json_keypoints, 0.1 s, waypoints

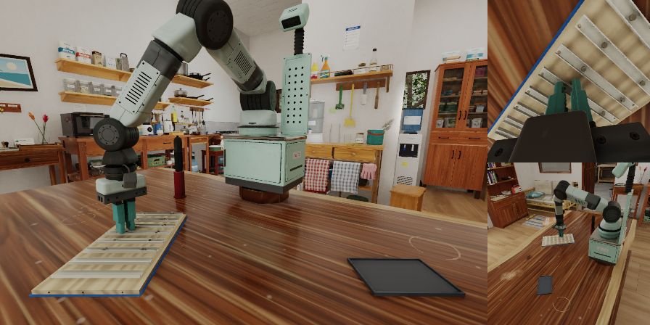R 484 -118 28, 0 0 -100, -100 9 0, 12. Camera 739 405 270, -82 -55 -16, -56 83 1
{"arm": {"points": [483.7, -117.8, 147.9, 499.4, -119.3, 27.9, 467.9, -116.3, 27.9]}}

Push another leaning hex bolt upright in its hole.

{"arm": {"points": [481.1, -118.0, 146.9, 496.8, -119.3, 26.8, 465.2, -116.5, 26.9]}}
